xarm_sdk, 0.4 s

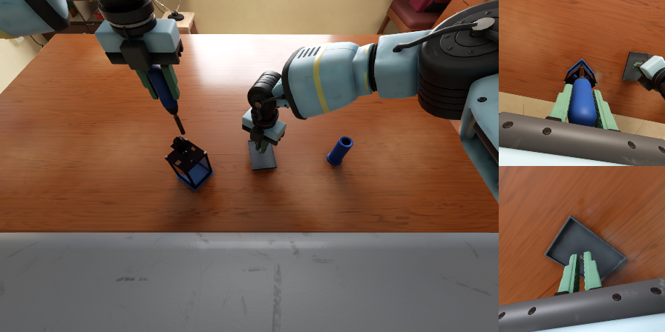R 540 -37 788, -1 1 -100, -54 -84 0, 9. L 510 172 1025, 0 0 -100, 0 -100 0, 31. Base. Head 0 60. Camera 179 0 1298, 50 0 -87, 0 -100 0
right.set_servo_cartesian([539.5, -37.2, 788.4, -179.8, 1.1, -33.0])
right.set_gripper_position(69)
left.set_servo_cartesian([510.1, 171.6, 1025.4, -179.8, 0.2, 0.0])
left.set_gripper_position(242)
base.move(0.0, 0.0, 0.0)
head.move(0.0, 60.0)

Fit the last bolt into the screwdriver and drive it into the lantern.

right.set_servo_cartesian([527.0, -32.5, 792.4, -180.0, 4.1, -22.2])
right.set_gripper_position(92)
left.set_servo_cartesian([510.0, 171.4, 1026.1, -179.8, 0.2, 0.0])
left.set_gripper_position(0)
base.move(0.0, -0.2, 0.0)
head.move(-0.2, 59.9)
